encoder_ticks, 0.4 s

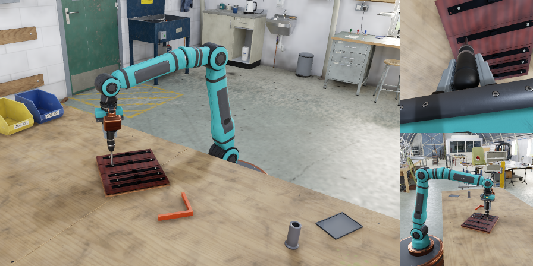R joints 20 8 93 0 77 -75, 697 -236 178, 1 0 -100, -81 59 -1, 32. Base. Camera 1671 808 858, -77 -47 -43, -54 84 5
2280,2134,3110,2052,2929,1200,32,0,0,2048

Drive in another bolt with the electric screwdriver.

2281,2135,3115,2053,2927,1199,0,0,0,2048
